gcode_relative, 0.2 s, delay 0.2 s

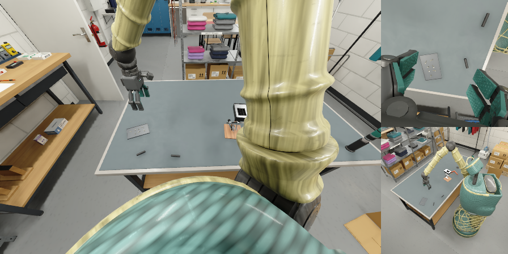R 671 -132 296, 0 0 -100, -78 62 0, 94. Base. Head -35 49. Camera 114 -44 695, 54 -37 -76, -57 -82 0

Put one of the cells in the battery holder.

G91 G1 X-0.8 Y3.7 Z-4.5 A0.4 B-0.3 C2.5 S93.6
